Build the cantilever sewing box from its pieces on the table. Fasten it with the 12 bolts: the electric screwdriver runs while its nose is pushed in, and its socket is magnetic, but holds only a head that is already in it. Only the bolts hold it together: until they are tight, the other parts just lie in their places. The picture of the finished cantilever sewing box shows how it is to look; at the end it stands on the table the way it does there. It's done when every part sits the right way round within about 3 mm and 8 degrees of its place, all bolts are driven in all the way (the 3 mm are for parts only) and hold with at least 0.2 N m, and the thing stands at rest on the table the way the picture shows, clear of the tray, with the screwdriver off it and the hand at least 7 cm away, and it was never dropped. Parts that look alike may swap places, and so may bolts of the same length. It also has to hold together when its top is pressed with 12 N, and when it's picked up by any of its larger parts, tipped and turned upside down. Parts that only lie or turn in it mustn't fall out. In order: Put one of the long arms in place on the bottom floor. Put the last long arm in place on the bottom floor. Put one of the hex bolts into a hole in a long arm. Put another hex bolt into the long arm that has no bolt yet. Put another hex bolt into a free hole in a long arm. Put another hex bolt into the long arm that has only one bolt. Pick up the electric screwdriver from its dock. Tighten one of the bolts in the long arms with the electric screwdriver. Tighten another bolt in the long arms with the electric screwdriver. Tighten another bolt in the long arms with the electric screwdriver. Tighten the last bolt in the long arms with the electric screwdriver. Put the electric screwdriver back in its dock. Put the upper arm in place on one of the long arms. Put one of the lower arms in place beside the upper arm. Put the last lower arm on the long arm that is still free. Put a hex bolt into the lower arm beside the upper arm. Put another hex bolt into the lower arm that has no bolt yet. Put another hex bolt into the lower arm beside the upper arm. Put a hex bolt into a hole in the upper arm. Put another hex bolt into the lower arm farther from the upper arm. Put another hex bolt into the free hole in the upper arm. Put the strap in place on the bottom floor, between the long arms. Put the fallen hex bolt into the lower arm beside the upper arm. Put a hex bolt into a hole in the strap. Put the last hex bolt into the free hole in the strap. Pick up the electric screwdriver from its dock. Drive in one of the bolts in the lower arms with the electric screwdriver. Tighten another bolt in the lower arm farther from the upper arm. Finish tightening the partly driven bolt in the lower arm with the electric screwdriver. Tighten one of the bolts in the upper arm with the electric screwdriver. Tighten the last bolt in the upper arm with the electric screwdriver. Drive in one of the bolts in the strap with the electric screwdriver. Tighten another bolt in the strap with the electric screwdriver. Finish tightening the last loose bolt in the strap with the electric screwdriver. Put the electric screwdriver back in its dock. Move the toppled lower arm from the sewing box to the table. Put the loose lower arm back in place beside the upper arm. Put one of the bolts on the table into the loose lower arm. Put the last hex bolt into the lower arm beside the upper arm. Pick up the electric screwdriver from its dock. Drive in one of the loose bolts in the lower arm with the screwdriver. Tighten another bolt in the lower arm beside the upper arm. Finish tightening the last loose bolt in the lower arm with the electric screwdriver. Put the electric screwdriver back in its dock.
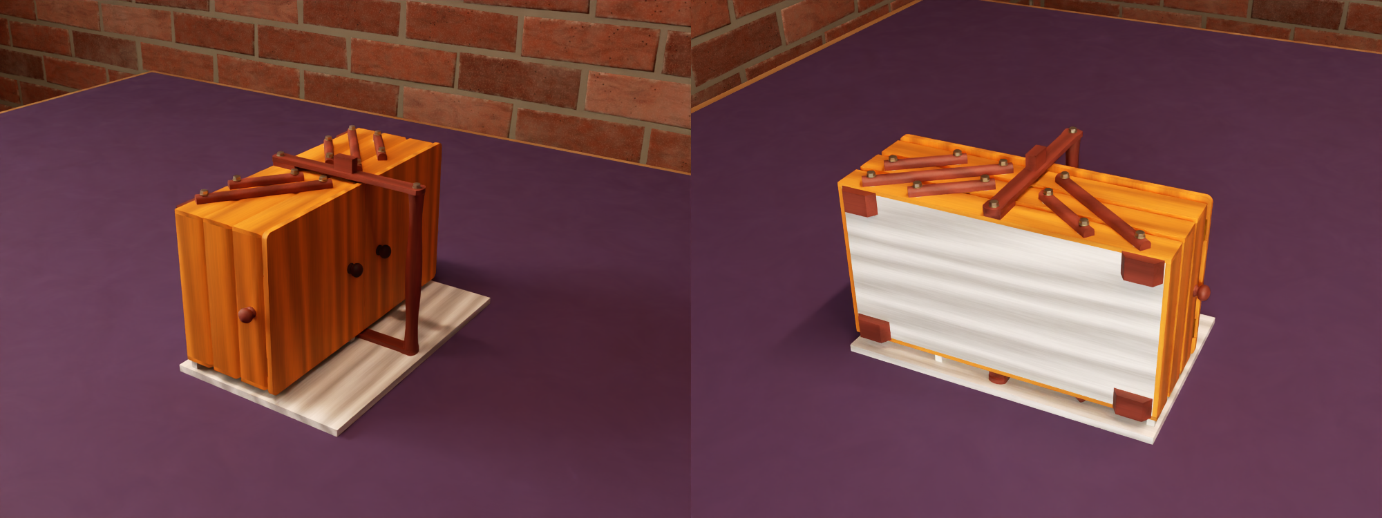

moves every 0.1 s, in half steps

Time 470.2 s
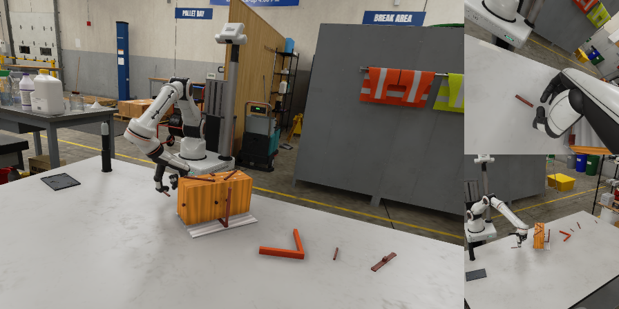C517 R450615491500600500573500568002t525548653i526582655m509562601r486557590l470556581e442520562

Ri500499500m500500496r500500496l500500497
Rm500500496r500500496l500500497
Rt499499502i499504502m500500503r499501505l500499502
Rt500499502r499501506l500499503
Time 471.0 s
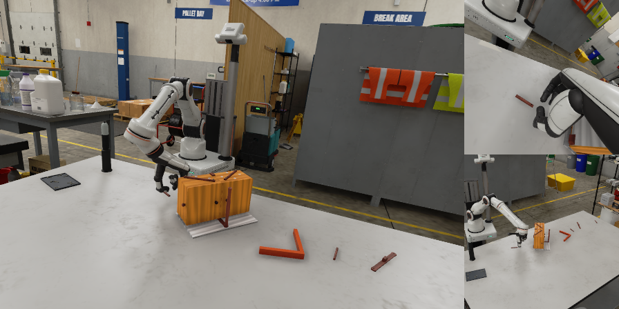C517 R450615491500600500573500568003t525549655i525585657m509561602r486557594l470555583e442520562

R478502527m500500503
R473508532
R474514530
R481520526
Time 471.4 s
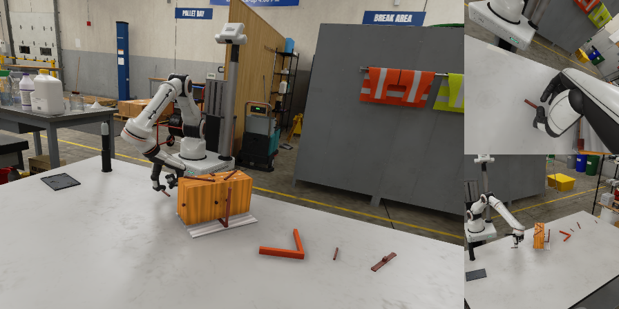C517 R445618497501600499574500568003t525549655i525585657m509561605r486557594l470555585e440516566

R487522517
R493518511
R497512505
R497510503
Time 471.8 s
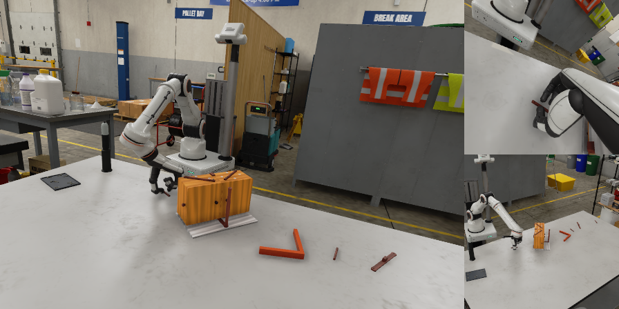C517 R443622500501600500573500568003t525549655i525585657m509561605r486557594l470555585e439516566

R499506502
hold
hold
R499500502
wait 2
R499498504i500499500
R499496504
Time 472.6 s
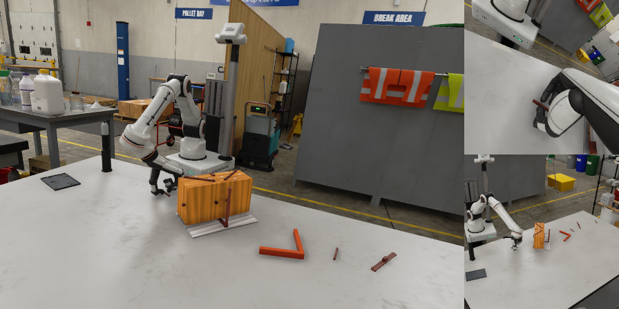C517 R443623500500600500573500568003t525549655i525585656m509561605r486557594l470555585e439517566

Rt500505500i501495500
R499496502
Ri501495500
Rt500504500i500495500
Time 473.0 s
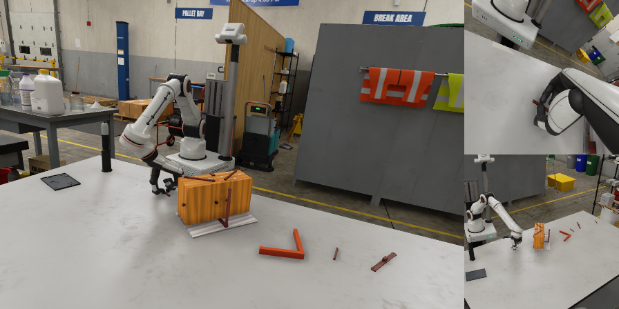C517 R443623500500600500573500568000t525553655i526580657m509561605r486557594l470555585e439516566

Ri500495500
Rt500504500i500495500
Rt500500499i500498499r500500499
Rt500501498m500501497r500500497l501500497
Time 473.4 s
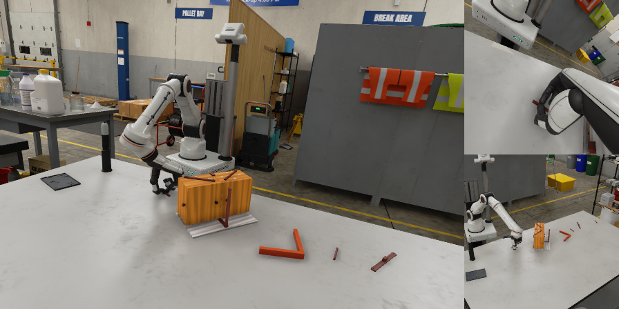C517 R443623500500600500573500568000t524555656i526578658m509561605r486557594l470555585e439516566

Rm500500496r500500496
Rt500503499i500497499m500500496r500500496l501501496
Rm500500496r500501496
Rl500501498
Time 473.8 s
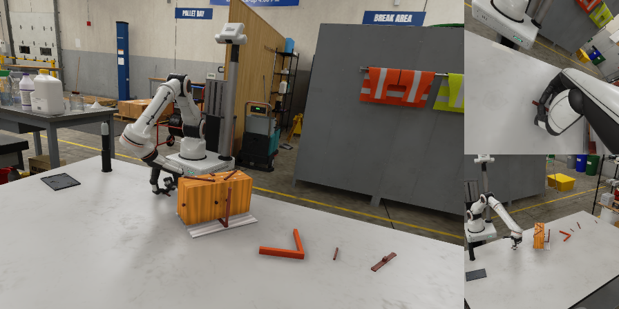C517 R443623500500600500573500568000t524554655i526577657m509562601r486557590l470556581e439516566

Ri501497498
hold
Rr500500499
hold
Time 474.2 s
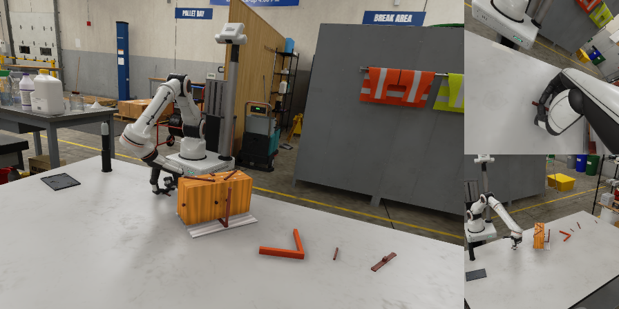C517 R443623500500600500573500568000t524554655i527577657m509562599r486558588l470557579e439516566

hold
hold
hold
Rt501504498
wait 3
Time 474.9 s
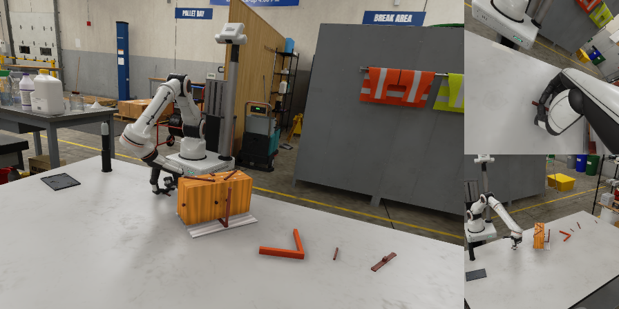C517 R443623500500600500573500568000t524554655i527577657m509562599r486558588l470557579e439516566

hold
Ri500498499
hold
hold
hold
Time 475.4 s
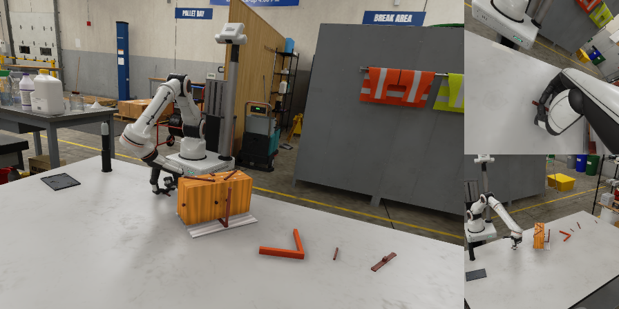C517 R443623500500600500573500568000t524554655i526577657m509562599r486558588l470557579e439516566

R499496502i500497499m500500499l500500499
R499484504t501504498m500500498r500501499
R499472504r500501498l500500498
R499464502m500500498
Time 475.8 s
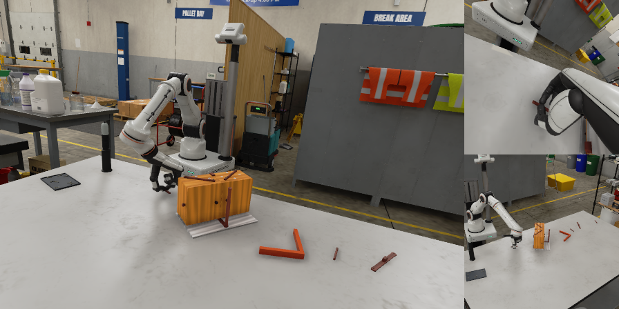C517 R443619500500600499574500568000t524554655i526577658m509562597r486559586l469557578e439515567

R499460502
R500460500i501496498
R500460500r500500499
R498466499
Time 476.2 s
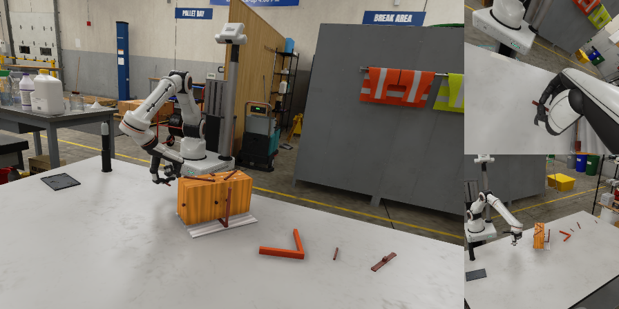C517 R443610499500600499573500568000t524554655i526577658m509562596r486559585l469557577e439513569

R498474501
R499486502l501501500
R499494502
hold
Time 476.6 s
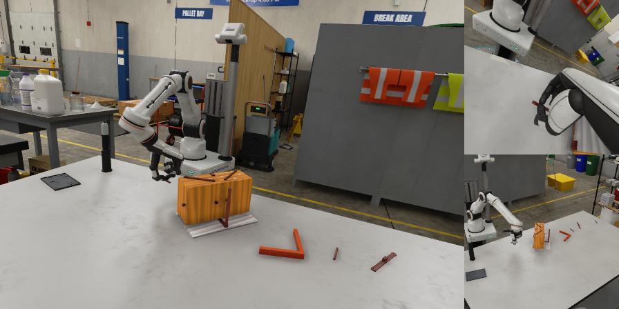C517 R443608499500600500573500568000t524554655i526577658m509562596r486559585l470558577e439513570

Rm500500499
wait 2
R499488502
R499472502e500474500
R499456502e501454498
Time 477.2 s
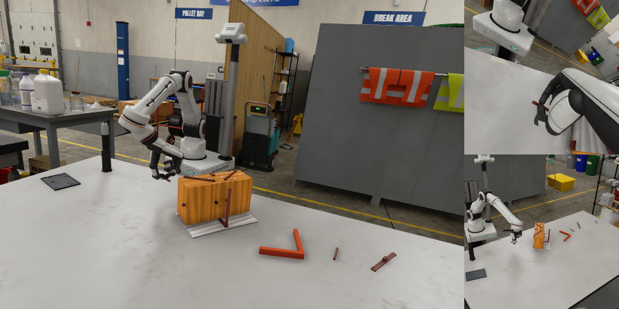C517 R442605499500600500573500568000t524554655i526577658m510562595r486559585l470558577e439511570

R499448502e499444496
R499450502e499444496
R499456502e499450496
R499468502e499460496
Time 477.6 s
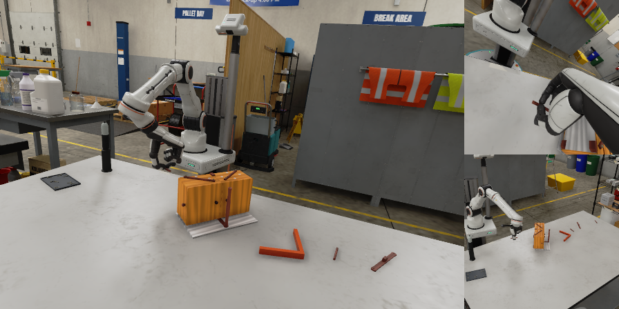C517 R442594499500600499574500568000t524554655i526577658m510562595r486559585l470558577e439500570

hold
hold
hold
R499494504
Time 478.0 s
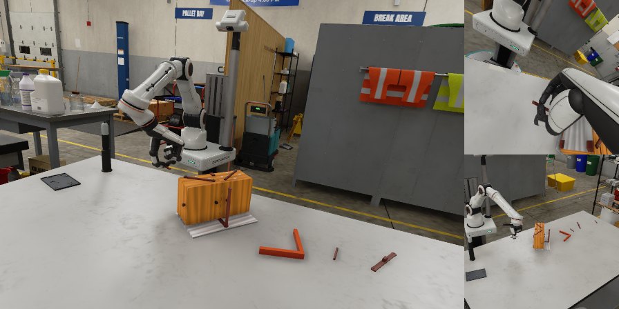C517 R442593499500600500574500568000t524554655i526577658m510562595r486559585l470558577e439498569

hold
hold
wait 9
R501498502
R508488500498494501500
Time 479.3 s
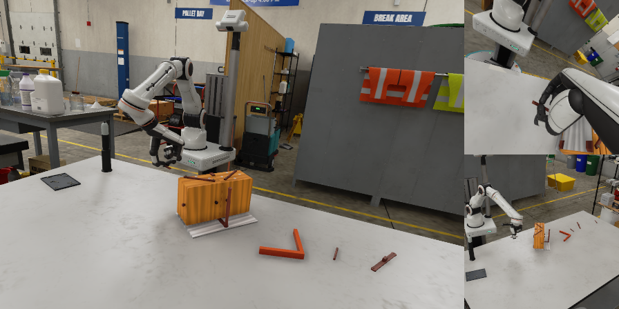C517 R443593499500600500573500568000t524554655i526577658m510562595r486559585l470558577e439498570

R517476498496484501500
R524472494496474501500
R529476493493466502500
R533480492493462502500
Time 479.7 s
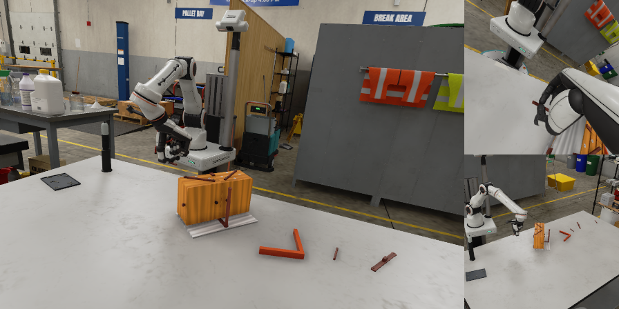C517 R448588497500600495557504582000t524554655i526577658m510562595r486559585l470558577e444497570

R535480493495464503500
R534482490496464501500
R534484490496462501500
R534484490495462503500
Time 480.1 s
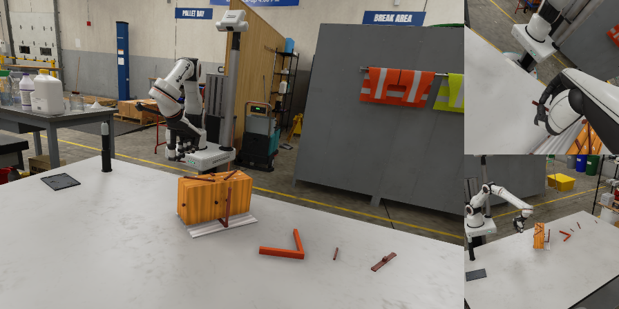C517 R455584495501600492534508594000t524554655i526577658m510562595r486559585l470558577e450498568

R535486491497464503500
R535486491498464501500
R534486490498464501500
R534484490497464503500
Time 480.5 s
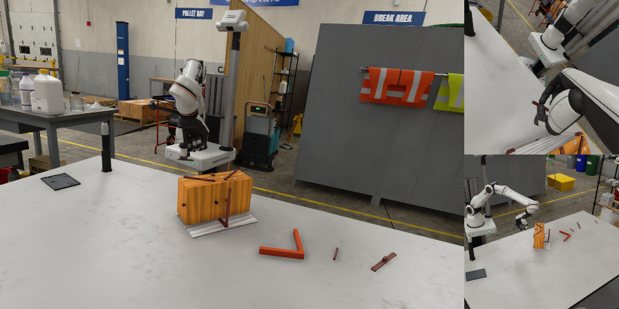C517 R463582492502599490506510599000t524554655i526577658m510562595r486559585l470558577e456500567

R535486491497464503500
R536486489498464501500
R536486489498462501500
R536486487498462501500
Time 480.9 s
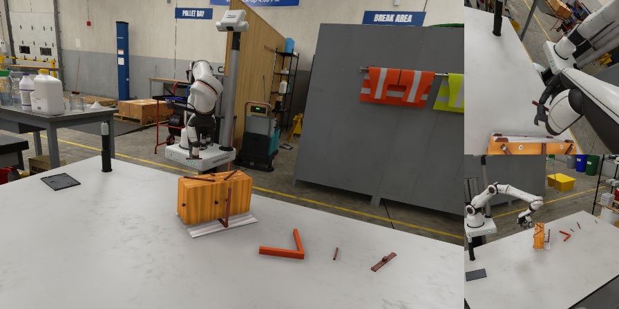C517 R470579489503599489478511597000t524554655i526577658m510562595r486559585l470558577e462501566

R536486487498464501500
R537488485499464502500
R539490485499464502500
R543492484498462501500
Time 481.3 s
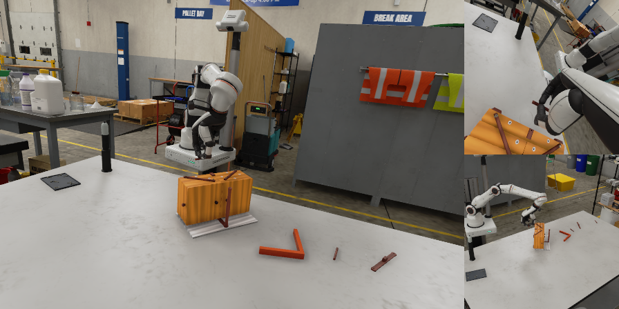C517 R479577485506599491451511587000t524554655i526577658m510562595r486559585l470558577e469505564

R544492482498462501500
R546492483498464499500
R546496483499464498500
R546500483499462498500
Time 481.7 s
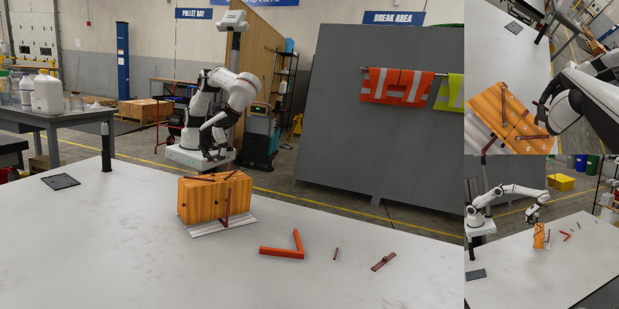C517 R490576480509599493426511567000t524554655i526577658m510562595r486559585l470558577e475508563

R548504481499462498500
R546512481497464497500
R542518482497468497500
R528526489496478499500
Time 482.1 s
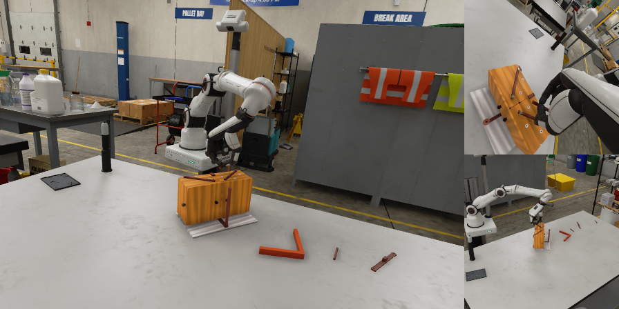C517 R500579476512599496412512545000t524554655i526577658m510562595r486559585l470558577e481512562

R512530495
R502522501
hold
R499498502
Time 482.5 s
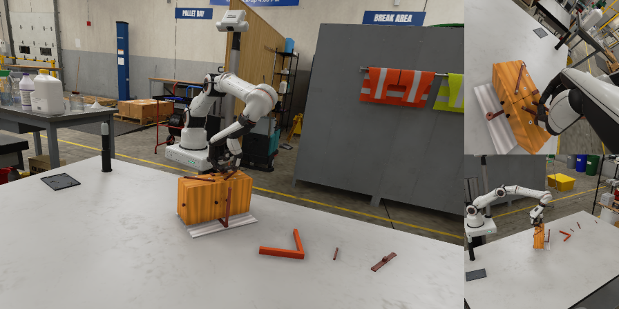C517 R501583476512599495411513544000t524554655i526577658m510562595r486559585l470558577e482512563

hold
hold
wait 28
R498504501
R498508501
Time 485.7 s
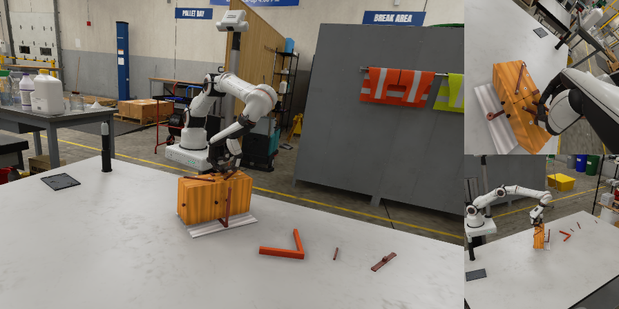C517 R501584475512599495411513544000t524554655i526577658m510562595r486559585l470558577e482512563

R498510501
R497508503
R499508504
R499504502
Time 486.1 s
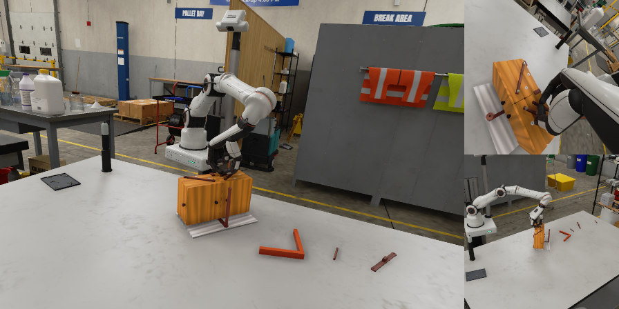C517 R500586475512599495411513544000t524554655i526577658m510562595r486559585l470558577e482512563

R499502502
hold
hold
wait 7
Rt500503499i500498499
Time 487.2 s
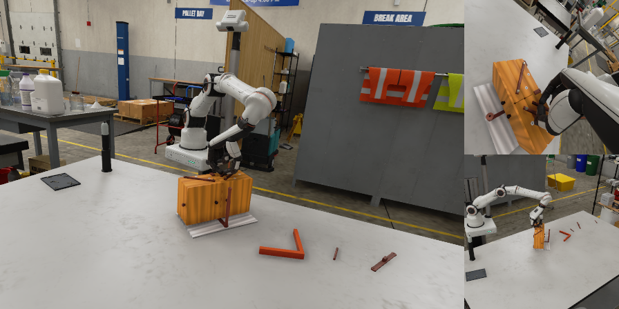C517 R500586475512599495411513544000t524554655i526577657m510562595r486559585l470558577e482512563

Rt500501500i500499500
Rt500499500i500501500
Rt500498500i500502500
Ri500503500
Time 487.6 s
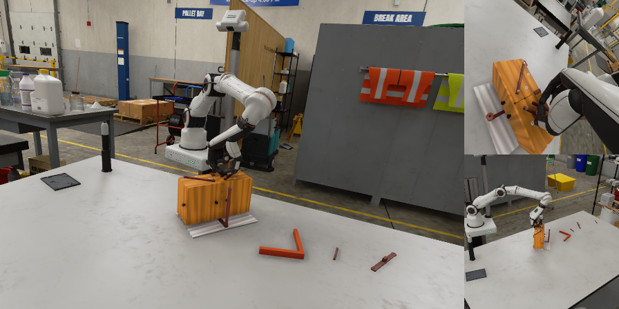C517 R500586475512599495411513544000t524553656i527577657m510562595r486559585l470558577e482512562

hold
R499498502t501500500
R499494502
R499488504t500497500i499505501
R500478506t500496499i499506500m500500505r500500503l500499502
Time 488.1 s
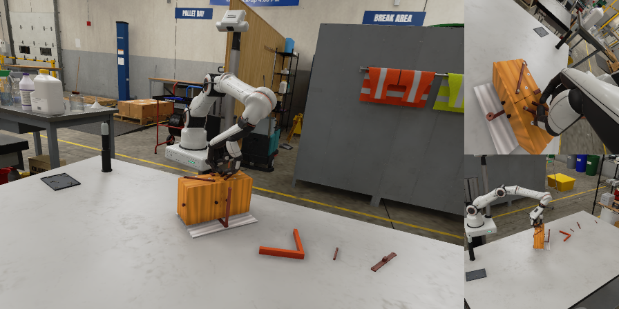C517 R500586475512599495411513544000t525552655i526579657m509562595r486559585l470558577e482512563

R503472511m499500507r500497505l500498505
R507474520m499500508r500497505l500498506
R511480528r500499505
R511488528m500500503r500501504l500500503
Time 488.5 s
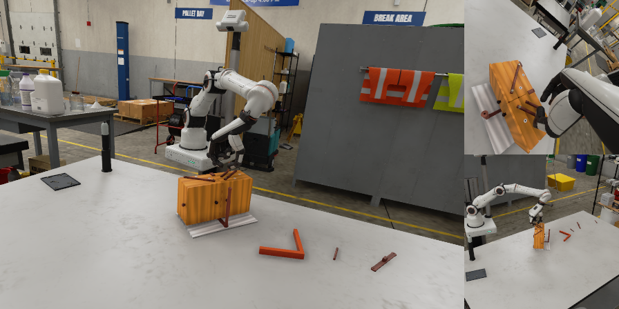C517 R502581479512599494411513544004t525548654i525585657m509562603r486556591l470555583e482508566

R509494521i500499500m500500502
R503498513
R500498506502498499500
hold
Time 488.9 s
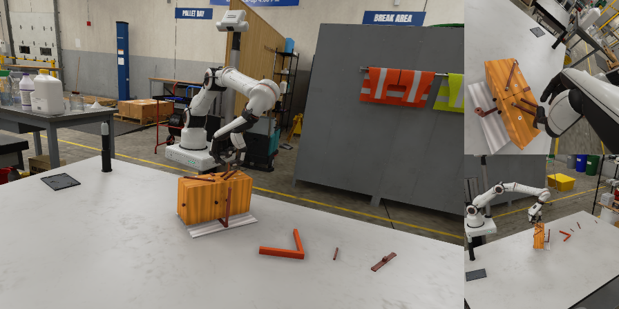C517 R503580482512599495411513543004t525548654i526585657m509562605r486557593l470556585e482506568

hold
hold
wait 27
Rt500499500i500501500
R498488501
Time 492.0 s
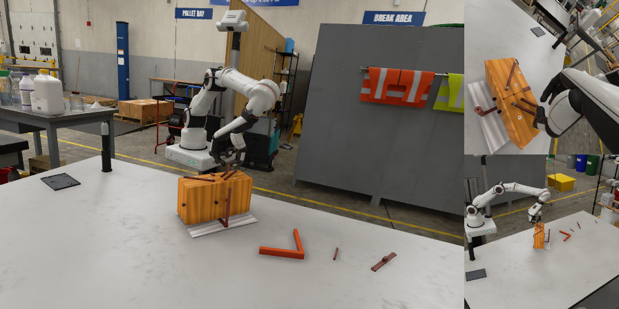C517 R503580482512599496411513543004t525548654i526585657m509562605r486557593l470556585e482507567

R497472503
R499464504
R499466504
R498480501
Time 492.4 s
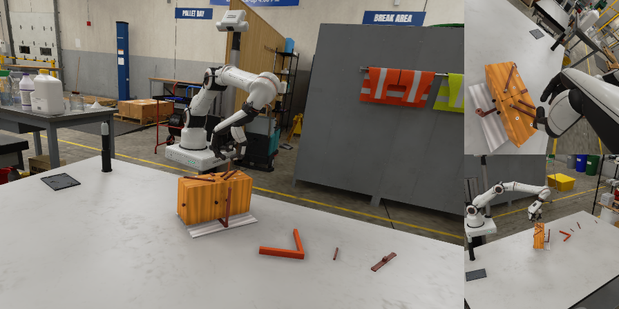C517 R503574482512599495411513543005t525547655i526586657m509562605r486557593l470556585e481506568

R498492501
hold
hold
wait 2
B499504500
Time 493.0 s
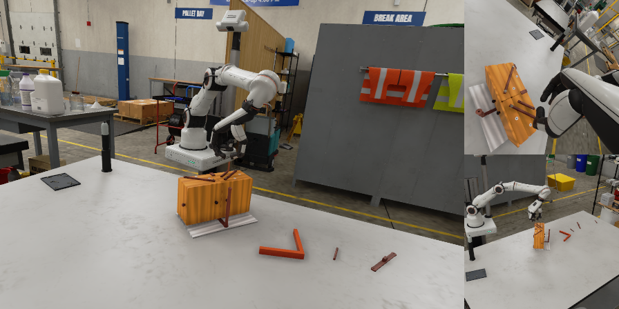C517 R503573482512599495411513543005t525547655i526586657m509562605r486557593l470556585e481506568

B497513500
B494526500
B491539500
B489548500
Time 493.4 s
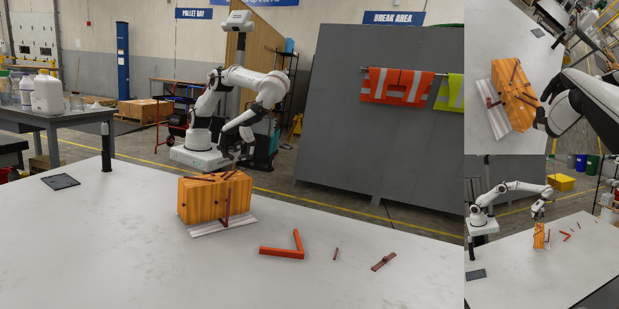C517 R513573478513599495411514543005t525547655i526586657m509562605r486557593l470556585e491506564

B487554500
B486559500
B486560500
B486557500
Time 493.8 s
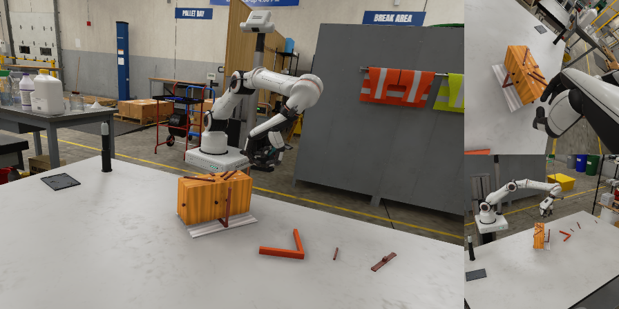C517 R538573469512599495411513543005t525547655i526586657m509562605r486557593l470556585e516506554

B487552500
R497496503 B489546501
B492535501
B495523500
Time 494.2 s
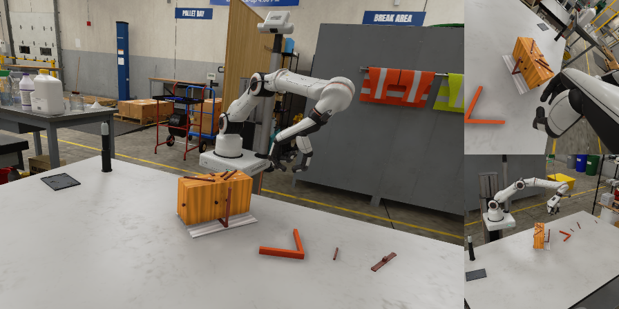C517 R557573462512599496411513543005t525547655i526586657m509562605r486557593l470556585e535506547

B498510500
hold
hold
hold
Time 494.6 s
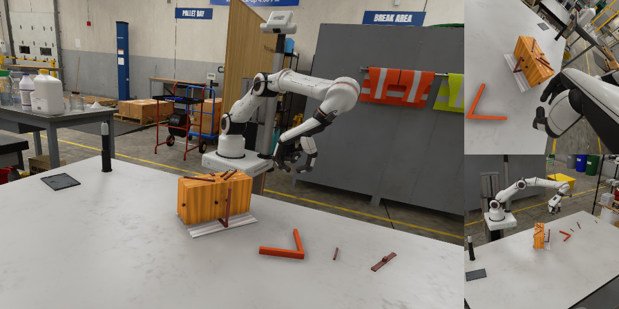C517 R559573461512599496411513543005t525547655i526586657m509562605r486557593l470556585e537506546

hold
hold
hold
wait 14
R501498498499508498500
